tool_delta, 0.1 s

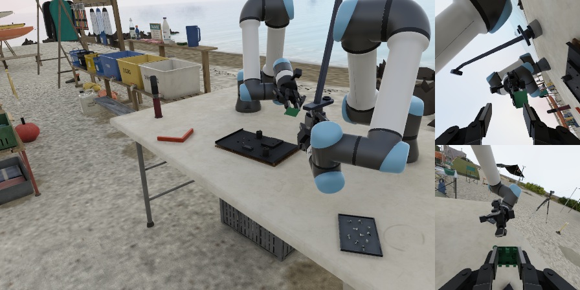R 252 371 1127, -3 33 -94, -94 -32 -8, 29. L 284 392 1012, 3 -26 96, -49 84 24, 51. Camera 590, -2 41 91, 100 6 0

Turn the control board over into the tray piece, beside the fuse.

R481511489503487528490 L515489510500501500500
